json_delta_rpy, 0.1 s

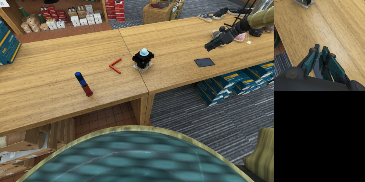R 914 -488 166, 21 52 -83, 92 -38 -1, 12. Base. Camera 124 3 655, 59 3 -81, 6 -100 0

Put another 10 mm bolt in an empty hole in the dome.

{"arm": {"position": {"x": -0.5, "y": -0.1, "z": -11.4}}}
